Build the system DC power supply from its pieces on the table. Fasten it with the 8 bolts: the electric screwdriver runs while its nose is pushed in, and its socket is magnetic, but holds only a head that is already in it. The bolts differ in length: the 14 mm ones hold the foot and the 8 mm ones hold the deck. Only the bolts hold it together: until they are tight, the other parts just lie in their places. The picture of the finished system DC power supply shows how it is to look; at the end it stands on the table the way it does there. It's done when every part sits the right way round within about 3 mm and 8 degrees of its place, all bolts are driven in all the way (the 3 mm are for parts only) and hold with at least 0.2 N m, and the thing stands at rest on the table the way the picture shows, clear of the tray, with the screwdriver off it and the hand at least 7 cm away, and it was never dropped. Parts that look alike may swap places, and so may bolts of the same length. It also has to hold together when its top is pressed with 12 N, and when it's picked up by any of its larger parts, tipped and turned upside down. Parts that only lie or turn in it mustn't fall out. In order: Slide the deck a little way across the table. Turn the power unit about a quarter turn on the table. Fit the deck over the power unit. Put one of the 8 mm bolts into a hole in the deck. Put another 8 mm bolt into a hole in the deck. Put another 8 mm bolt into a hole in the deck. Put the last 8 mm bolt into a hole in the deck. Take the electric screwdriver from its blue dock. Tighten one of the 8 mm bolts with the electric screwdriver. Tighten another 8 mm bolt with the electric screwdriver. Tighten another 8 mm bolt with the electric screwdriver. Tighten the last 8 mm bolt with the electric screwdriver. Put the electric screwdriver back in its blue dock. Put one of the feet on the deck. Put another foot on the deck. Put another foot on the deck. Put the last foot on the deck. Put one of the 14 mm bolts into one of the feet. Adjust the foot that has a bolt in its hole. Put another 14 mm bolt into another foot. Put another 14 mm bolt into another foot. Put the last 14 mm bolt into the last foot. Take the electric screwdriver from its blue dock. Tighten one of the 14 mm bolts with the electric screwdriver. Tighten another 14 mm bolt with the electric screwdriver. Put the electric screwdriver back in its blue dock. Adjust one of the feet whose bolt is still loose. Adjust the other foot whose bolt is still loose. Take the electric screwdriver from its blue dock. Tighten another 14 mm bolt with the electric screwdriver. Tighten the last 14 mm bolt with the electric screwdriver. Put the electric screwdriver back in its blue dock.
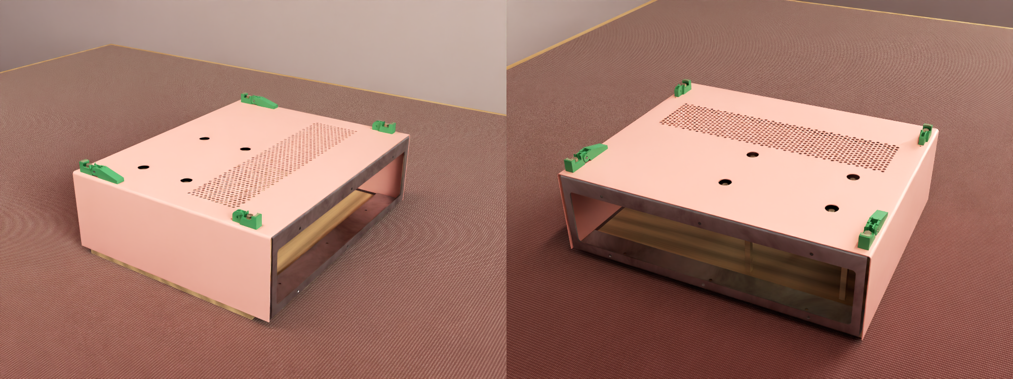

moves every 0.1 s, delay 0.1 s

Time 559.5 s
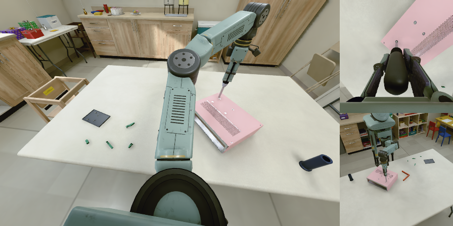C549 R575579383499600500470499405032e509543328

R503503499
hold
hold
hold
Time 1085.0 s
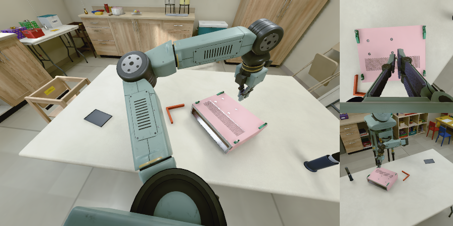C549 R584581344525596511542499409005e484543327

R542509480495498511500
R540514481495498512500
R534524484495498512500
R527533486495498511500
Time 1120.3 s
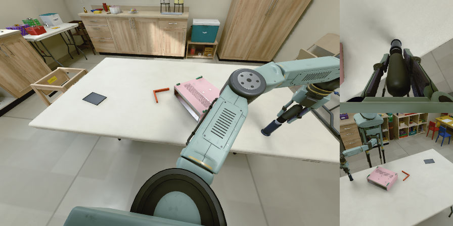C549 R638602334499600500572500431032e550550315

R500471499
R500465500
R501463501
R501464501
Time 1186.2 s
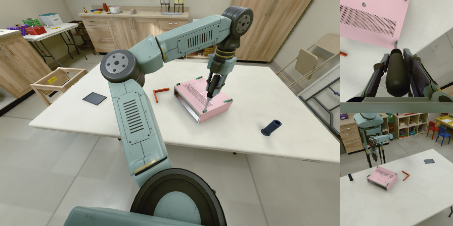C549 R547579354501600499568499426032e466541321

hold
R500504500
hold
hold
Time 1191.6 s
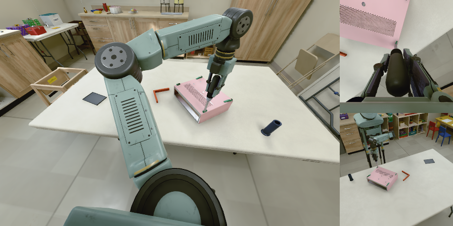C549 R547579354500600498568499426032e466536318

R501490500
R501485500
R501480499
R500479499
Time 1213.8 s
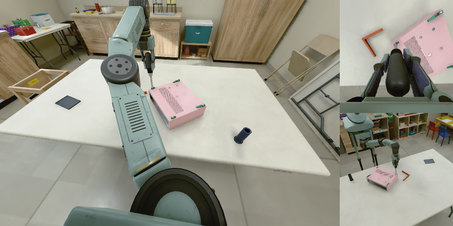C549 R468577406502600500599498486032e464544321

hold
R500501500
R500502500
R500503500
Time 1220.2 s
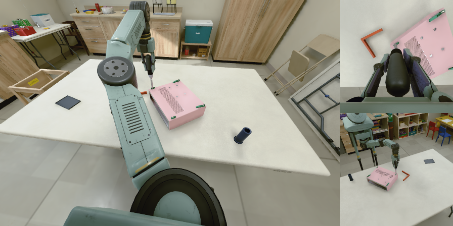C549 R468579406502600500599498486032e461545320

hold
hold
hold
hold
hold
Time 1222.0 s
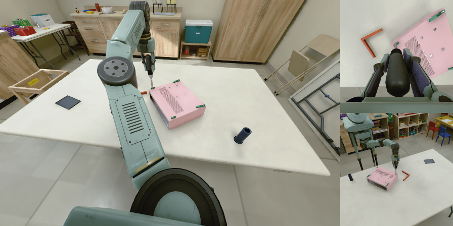C549 R468579406502600500599498486032e461545320

hold
hold
hold
hold
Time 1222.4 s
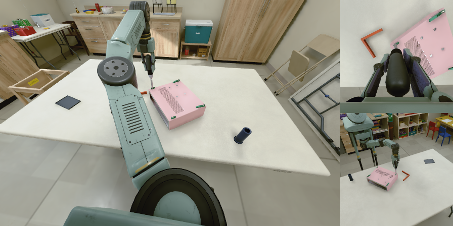C549 R468579406502600500599498486032e461545320

hold
hold
hold
hold
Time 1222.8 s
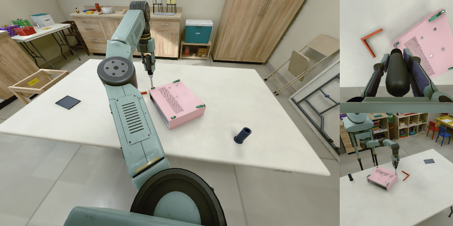C549 R468579406502600500599498486032e461545320

hold
hold
hold
hold
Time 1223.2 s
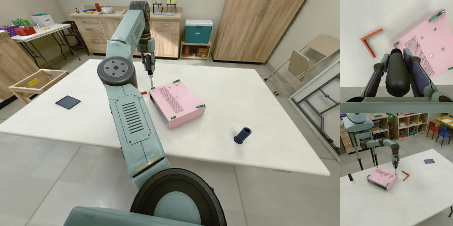C549 R468579406502600500599498486032e461545320

hold
hold
hold
hold
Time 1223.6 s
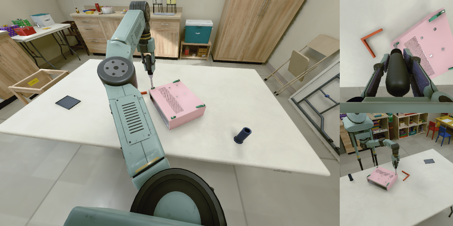C549 R468579406502600500599498486032e461545320

hold
hold
hold
hold
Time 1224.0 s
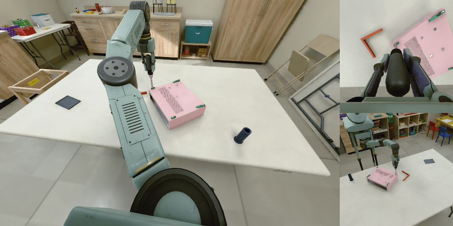C549 R468579406502600500599498486032e461545320

hold
hold
hold
hold
hold
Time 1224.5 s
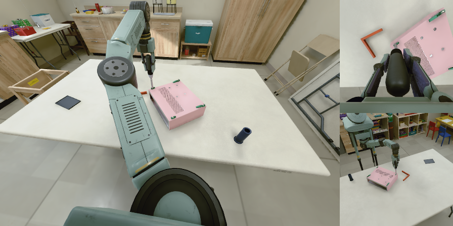C549 R468579406502600500599498486032e461545320

R500499501
R501494501
R502488499500502500500
R505480496500505500500
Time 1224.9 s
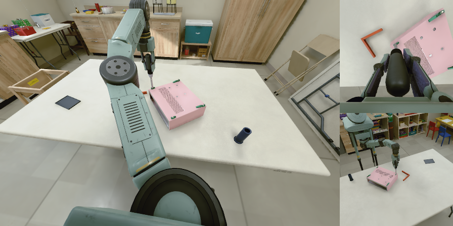C549 R468578406502600499599498486032e463544320

R512472491500510500500
R520470487500515500500
R530476481500519500500
R536485476500520500500
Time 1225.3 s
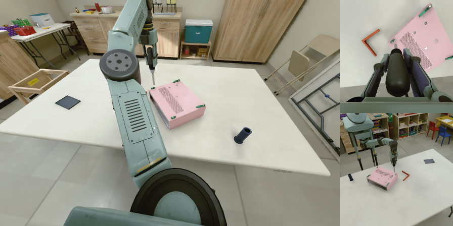C549 R475567402502600499595498468032e463538318

R539492474499520500500
R540496473499520499500
R541498472499520499500
R539499472499519499500
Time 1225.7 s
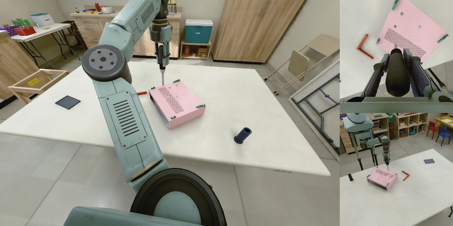C549 R492564391501600499580498440032e458535313

R540500472499519500500
R539501473499519500500
R539501474499520499500
R539500475499520499500
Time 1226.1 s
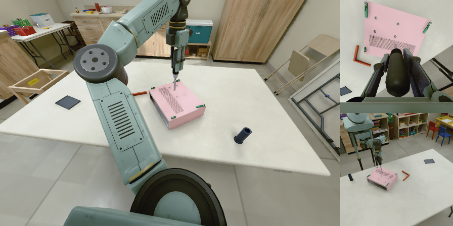C549 R509564379500600498560498420032e457535313

R541500474500520499500
R541499474500519500500
R541499474499519500500
R541499474499519500500
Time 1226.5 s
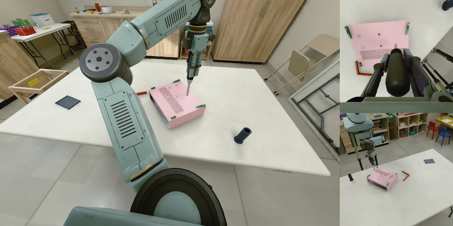C549 R527565367500600498533498406032e462535316

R540500473500519499500
R540499473500519499500
R541498474500519500500
R542499475500520500500
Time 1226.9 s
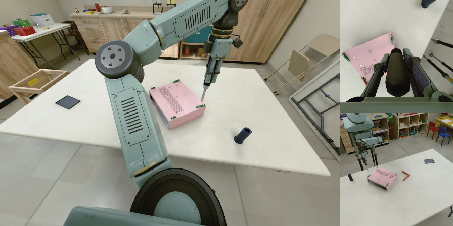C549 R545565356499600498504498400032e471534319

R540498475499519500500
R539497473499519500500
R539498473500519499500
R539499474500519499500
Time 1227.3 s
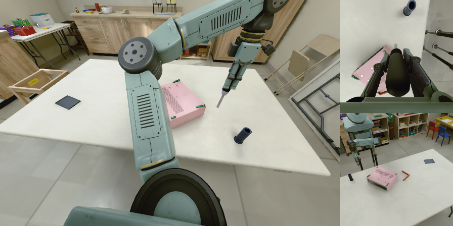C549 R563564344498600498474497404032e484534323

R540500475500519500500
R542502474500520500500
R540506474500520500500
R537510475500521499500
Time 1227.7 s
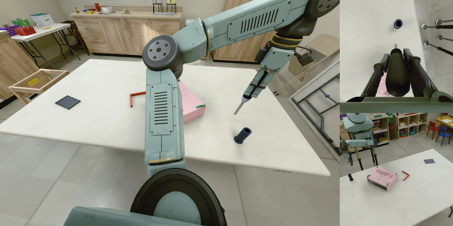C549 R581565333497600498446497416032e500535325

R528517481500518499500
R519523486500515500500
R511521492500511500500
R506515495500507499500
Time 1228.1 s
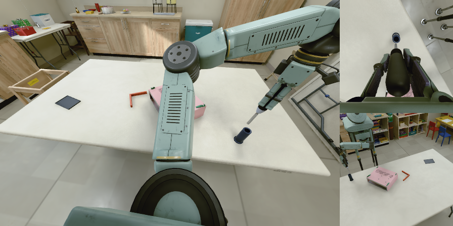C549 R592574325497600499426497432032e508539327

R502506497500503499500
R500501499
hold
hold
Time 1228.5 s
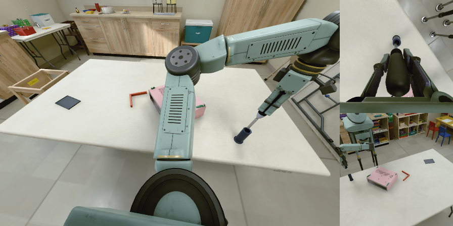C549 R593577324498600499424498436032e508541327

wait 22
R499503498
R498508495
R498515495
R498521496
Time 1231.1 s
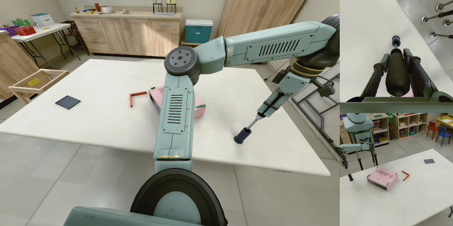C549 R593579323498600499424498436032e507542328

R499526498
R500528499
R500526499
R499525499
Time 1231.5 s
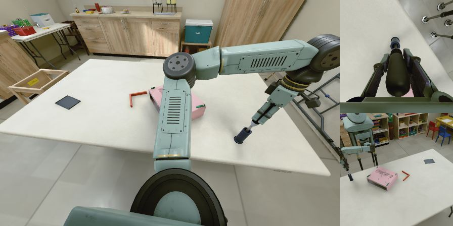C549 R593592322498600499424498436032e505548330

R499519500
R500513500
R500509500
R500507500
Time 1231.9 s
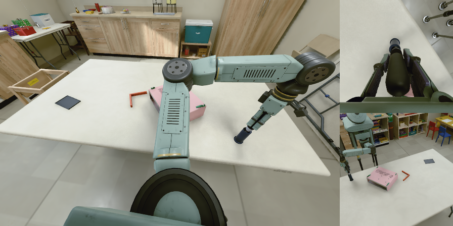C549 R593600322498600499424498436032e505551331

R500506500
R500507500
R500508500
hold
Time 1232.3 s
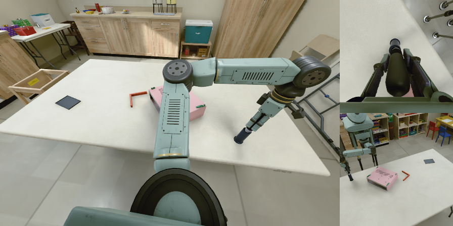C549 R593601322498600500424498436032e505552332

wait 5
R500506500
R500504500
R500503500
R499501500
hold
R500501501
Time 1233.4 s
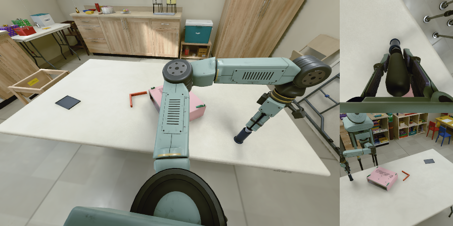C549 R593601322498600499424498436032e505551332

R501501501
hold
R501501499
hold
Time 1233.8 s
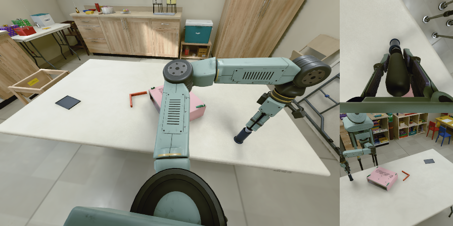C549 R593601322497600499424497436032e505551332

R501500499
R501500498
R500501498
R499501498
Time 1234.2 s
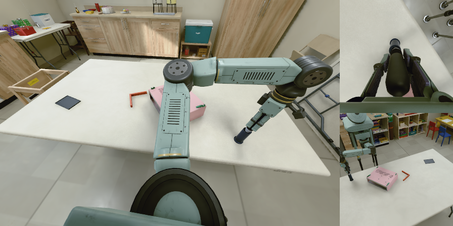C549 R593601321497600500424498436032e505551331

R499500498
R498500498
R498501499
R498501500
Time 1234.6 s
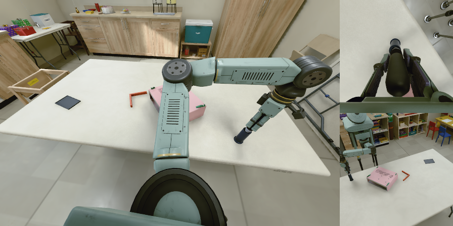C549 R592601321499600500424499435032e504551331

R498501500
R497500500
R498501501
R500501502
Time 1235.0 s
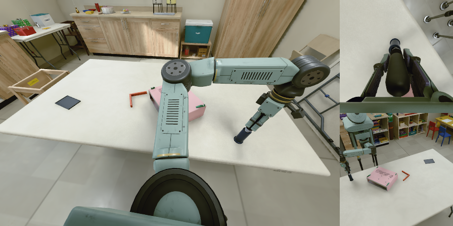C549 R592601322498600499424498436032e504551332

R501501501
R502501501
R503501501
R503501501
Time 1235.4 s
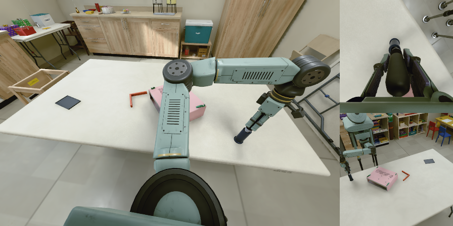C549 R593601322497600499424497436032e505552332

R502500500
R500498499
R499499499
R500501500
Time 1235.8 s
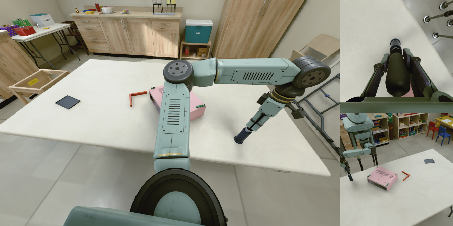C549 R593601322498600499424498436032e505552332

R500501501500500499500
R500501500
R500501500500500499500
R500501500500500499500
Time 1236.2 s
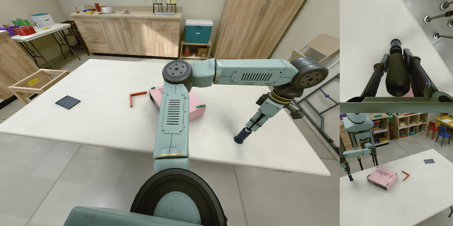C549 R593602322499600499423499436032e504552332

R500501500500500498500
R500501500
R501501499501500499500
R501501499501500499500
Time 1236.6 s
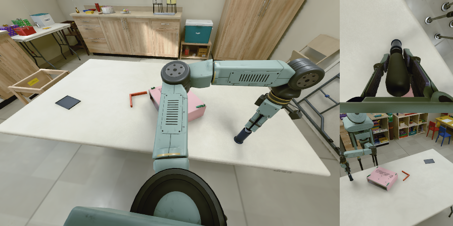C549 R593603322500600500424500436032e503553332

R501501500
R500502500
R501502500500500499500
R501502500
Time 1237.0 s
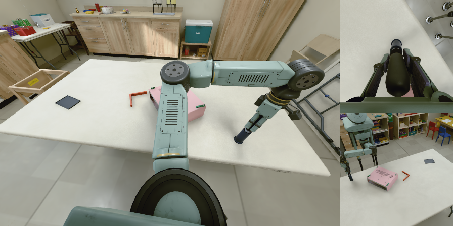C549 R593603322501600501424501436032e503553332

R500502500
R500501500500500499500
R500499500500500500500
hold
hold
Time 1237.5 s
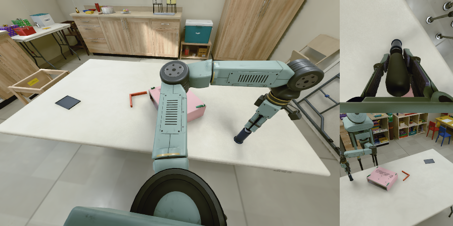C549 R593603322501600500423501436032e503553332

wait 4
R500500500500500500516
hold
hold
hold
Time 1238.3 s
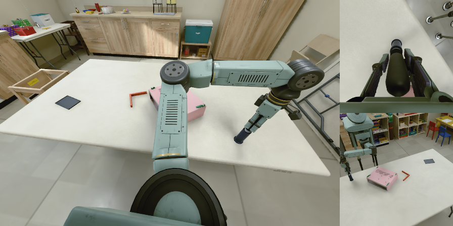C549 R593603322501600500423501436045e503553332

hold
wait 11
R500500500500500500504
R500495500
R500488500
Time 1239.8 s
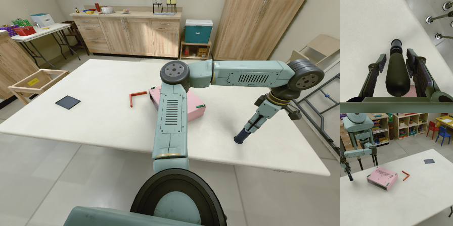C549 R593603322501600500423501436050e503552332

R500478500
R500470500500500500503
R501464499
R500460500
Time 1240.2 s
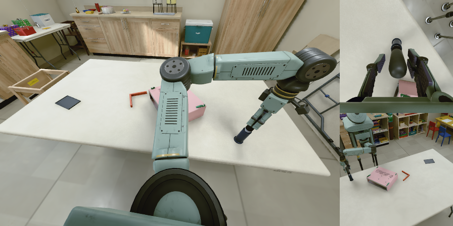C549 R593592322501600500424501436055e504547330

R494461505500496500500
R486468514500489500500
R477481523500483501500
R469491530500479501496
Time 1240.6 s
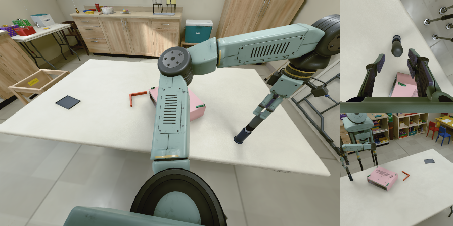C549 R589577326502600501431502428055e499540328

R465498533500478500500
R464500533500478500494
R464500532500477501500
R465500533500477501500
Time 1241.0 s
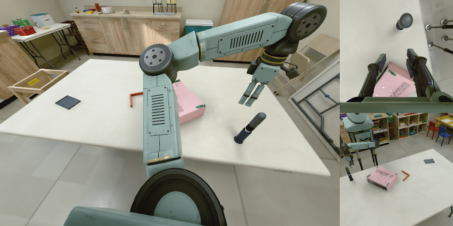C549 R573575340501600501459501409049e485539326

R466505531500477500500
R465512530500475500497
R468521527500474500500
R472529524500474501500
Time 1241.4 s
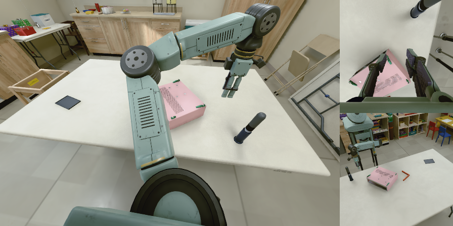C549 R558579354501600500495500400046e474541324

R478536518500476501500
R483540514500477500500
R486539511500479500500
R488535510500482500503
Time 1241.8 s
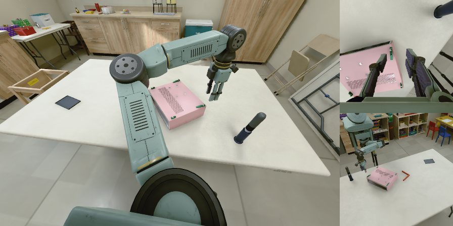C549 R549595361500600500532500405046e467547323

R491526508500487500500
R494516505500492500500
R497509503500496500496
hold
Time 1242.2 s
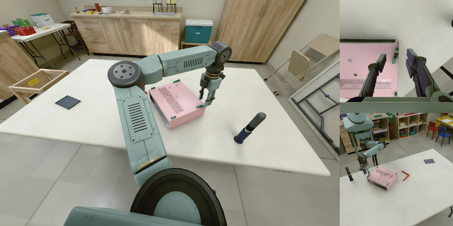C549 R545606364500600499548500412049e465550324

hold
hold
hold
hold
hold
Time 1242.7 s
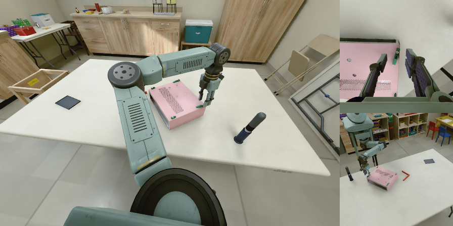C549 R545606365500600500548500412045e465550324

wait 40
R500500500500500500494
R500504500
R500510499
R500512499
R499511500
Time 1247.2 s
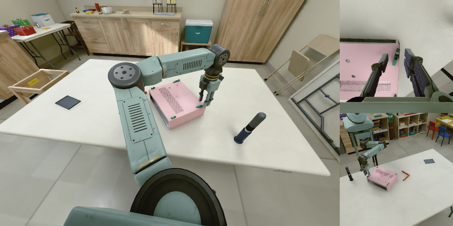C549 R545609364500600499548500412039e465551324

R499509500
R500507500
R500505500
hold
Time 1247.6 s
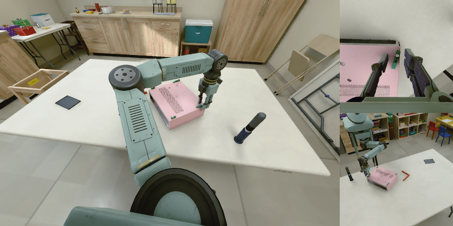C549 R545612364500600500548500413039e464553324

hold
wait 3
R500500500500500500491
hold
hold
